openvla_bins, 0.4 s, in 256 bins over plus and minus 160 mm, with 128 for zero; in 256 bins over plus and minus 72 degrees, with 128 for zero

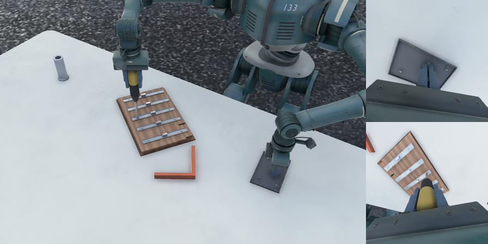R -169 -131 1239, 0 72 69, -100 0 0, 33. L 298 162 1170, -1 73 68, -22 66 -72, 2. Base. Camera 1692, 1 -73 -68

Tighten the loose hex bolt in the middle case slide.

128 126 126 127 127 128 1 128 128 128 128 128 128 0 128 128 128
